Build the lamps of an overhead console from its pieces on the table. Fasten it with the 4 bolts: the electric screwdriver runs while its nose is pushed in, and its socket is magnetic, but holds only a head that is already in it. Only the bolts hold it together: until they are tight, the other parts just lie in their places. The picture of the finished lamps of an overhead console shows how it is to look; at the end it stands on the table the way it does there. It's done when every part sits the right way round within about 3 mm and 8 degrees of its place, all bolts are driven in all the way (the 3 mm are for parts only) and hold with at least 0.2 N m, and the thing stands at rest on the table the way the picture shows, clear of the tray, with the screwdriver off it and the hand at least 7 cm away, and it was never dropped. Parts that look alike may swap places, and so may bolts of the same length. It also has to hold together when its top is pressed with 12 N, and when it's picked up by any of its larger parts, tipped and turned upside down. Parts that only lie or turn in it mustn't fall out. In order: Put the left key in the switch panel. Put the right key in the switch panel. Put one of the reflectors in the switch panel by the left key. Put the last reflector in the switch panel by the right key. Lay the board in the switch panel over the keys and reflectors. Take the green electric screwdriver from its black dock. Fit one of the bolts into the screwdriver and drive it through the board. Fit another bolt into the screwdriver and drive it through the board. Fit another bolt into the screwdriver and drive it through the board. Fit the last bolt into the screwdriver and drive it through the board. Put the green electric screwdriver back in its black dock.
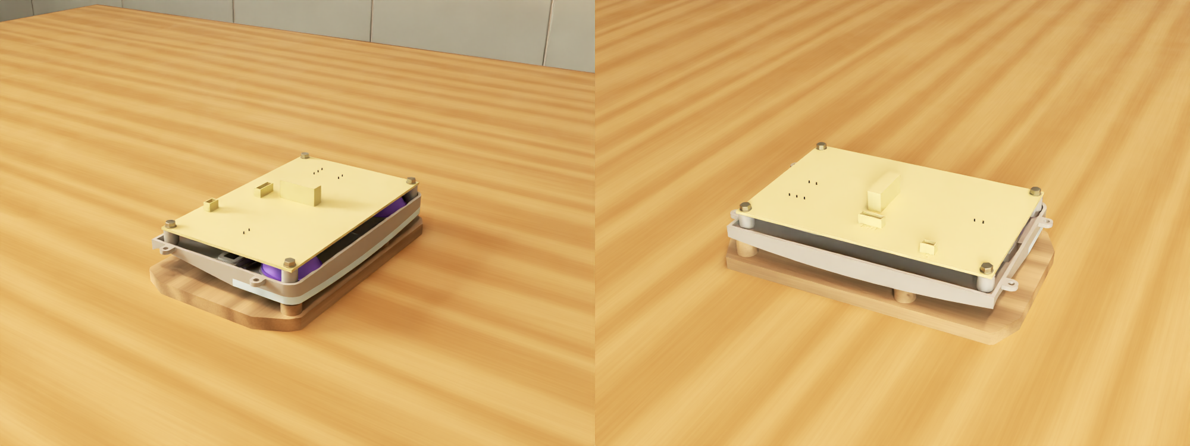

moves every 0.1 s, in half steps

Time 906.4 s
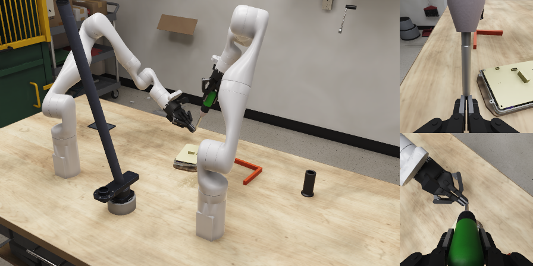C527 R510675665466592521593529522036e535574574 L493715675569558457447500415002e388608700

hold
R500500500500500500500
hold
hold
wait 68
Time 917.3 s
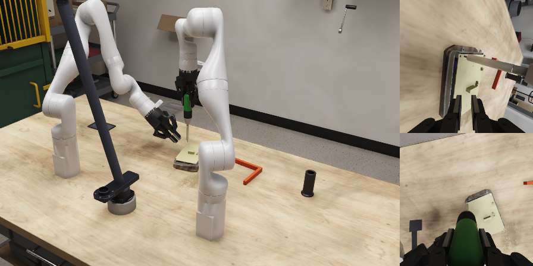C527 R487678660500600501574501433036e501577584 L476714649571565472565425492014e389591685

L508502471473468513500
L509500473473470513500
L509500473471470511500
L512502474473470510500
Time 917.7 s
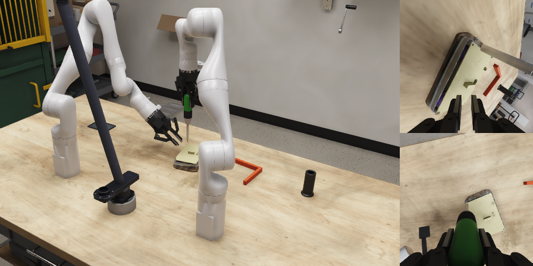C527 R488679660500600501574501433036e501577584 L478714642571566475570434528014e396590682

L512508474476472511500
L514508477481476507500e536506489
L513512480485482507500
L514516484489488505500
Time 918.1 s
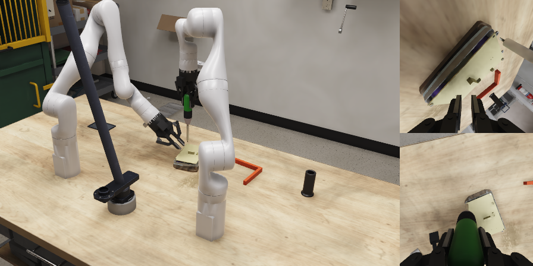C527 R488679660500600501574501433036e501577584 L481716637571567478567445549014e404591680

L514516491494492502500
L510514496498496501500
L505508497
L503504498
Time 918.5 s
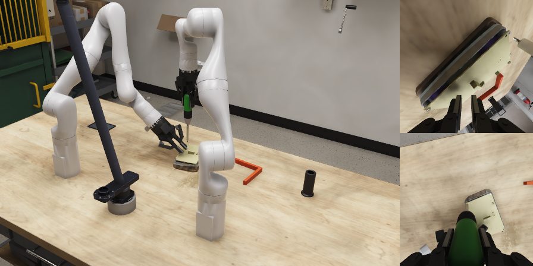C527 R488678660500600501574501433036e501577584 L483719636571567478566447554014e409593679

L502500499
hold
hold
hold
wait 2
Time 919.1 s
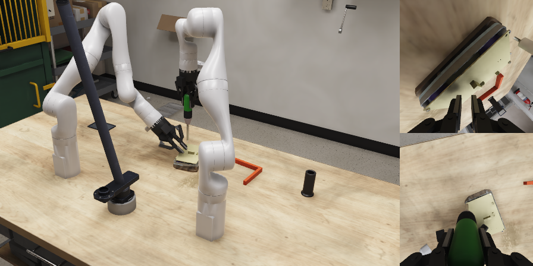C527 R488678660500600501574501433036e501577584 L483719635571567478566447553014e410593679

hold
hold
hold
hold
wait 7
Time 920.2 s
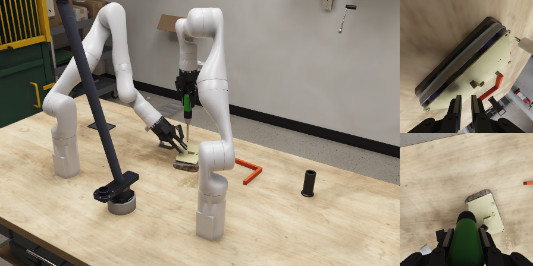C527 R488678660500600501574501433036e501577584 L483719635571567478566447553014e410593679

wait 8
R500498500
R500500500
R502502499
R502504499
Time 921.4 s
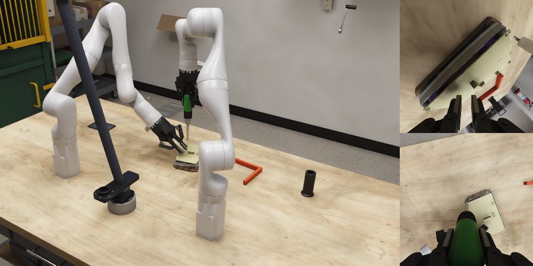C527 R488679660500600501574501433036e501577584 L483719635571567478566447553014e410593679

R500504500
R499502498
R497504499
R498504501
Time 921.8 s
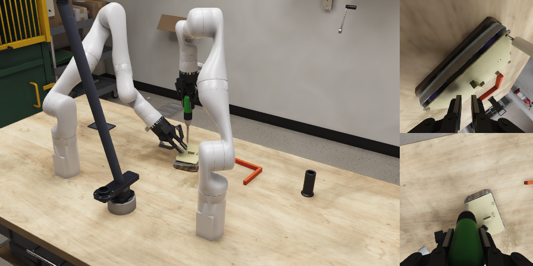C527 R488680660500600501574501433036e501577584 L483719635571567478566447553014e410593679

R499502503
hold
R500500500
hold
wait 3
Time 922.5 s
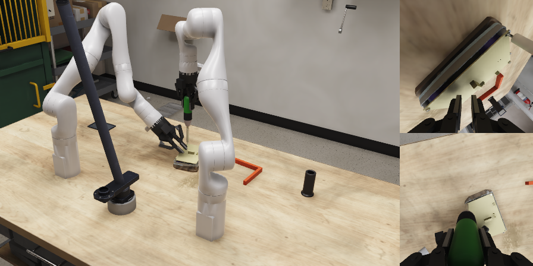C527 R487681660500600501574501433036e501578585 L483719635571567478566447553014e410593679

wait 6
R498502501
hold
R499506503
R499508503
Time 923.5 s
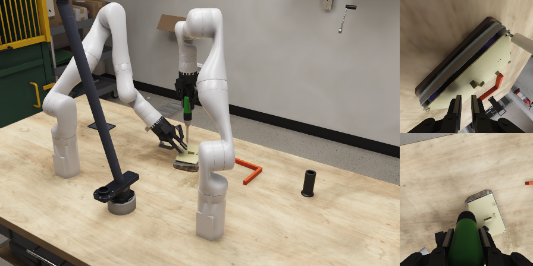C527 R487681660500600501574501433036e501578585 L483719635571567478566447553014e410593679

R500510500
R500510500 L501504502
R500512500 L501506502
R501512502 L499508503
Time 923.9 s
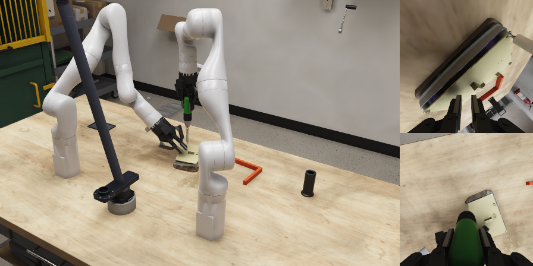C527 R487682661500600501574501433036e501578585 L483720636571567478566447553014e410594679

R500516500 L499508503
R501516497 L499508503
R501508497 L499504503
hold
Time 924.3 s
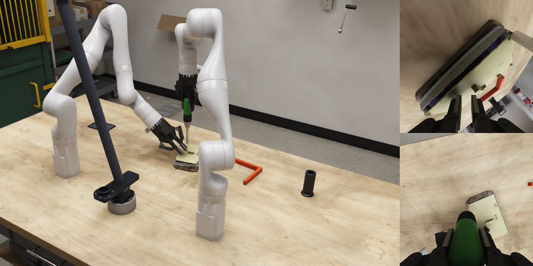C527 R487683661500600502574501433036e501578585 L483721636571567478566447553014e410595680

R501510497
hold
hold
hold
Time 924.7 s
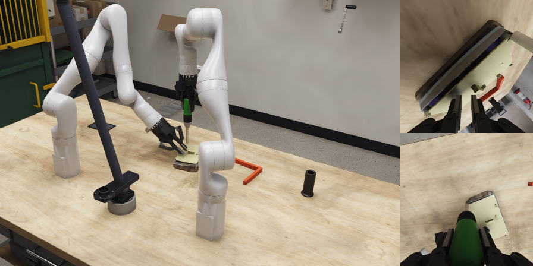C527 R487683661500600502574502433036e501578585 L483721636571567478566447553014e410595680

R501508497
hold
hold
R501508497
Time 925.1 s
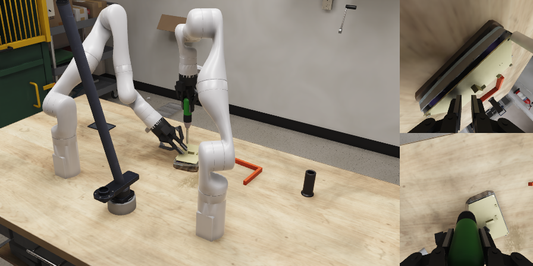C527 R487683661500600502574502433036e501578585 L483721636571567478566447553014e410595680

hold
hold
R502510499
R501510497
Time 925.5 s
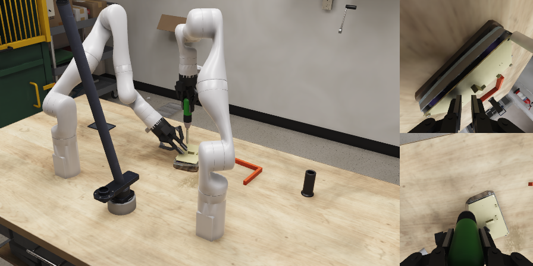C527 R487684661500600502574501433036e501578585 L483721636571567478566447553014e410595680

hold
hold
R501510497
hold
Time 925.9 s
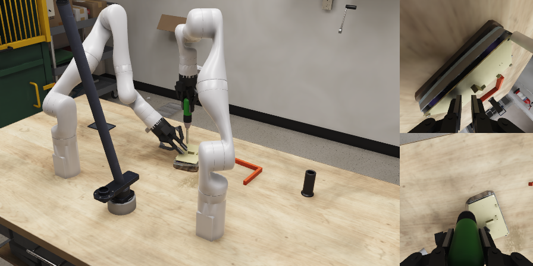C527 R487684661500600502574502433036e501578585 L483721636571567478566447553014e410595680

hold
hold
R501512497 L500504500498500501500
hold
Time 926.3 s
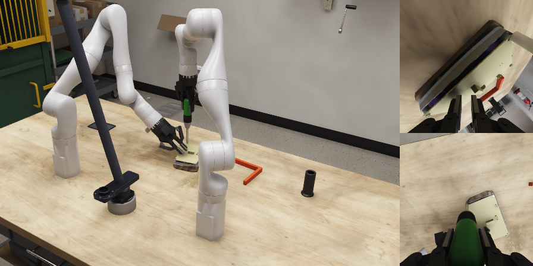C527 R487684661500600502574502433036e501578585 L483721636571567478566447554014e410595681

hold
R500512496
hold
R501512497 L498506501
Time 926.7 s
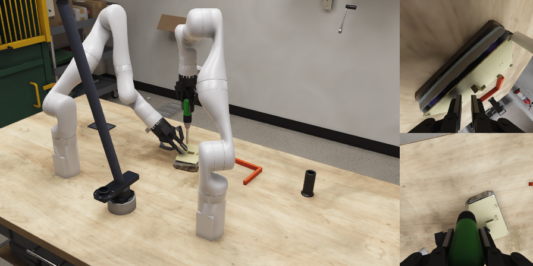C527 R487684661500600503574502433036e501578585 L483721636571567478566447554014e410595681

L498508501
L498510501
R502514496 L498512501
hold
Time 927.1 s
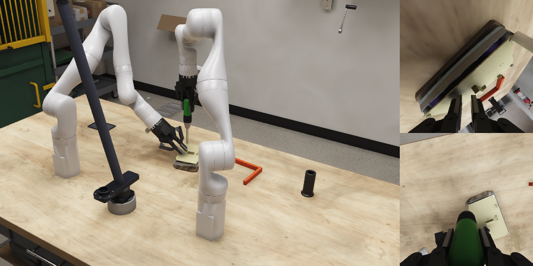C527 R487684661500600502574502433036e501578586 L483721636571566478566447553013e410596681

R502512499 L498512501
R502506499
R501500497
R501496497
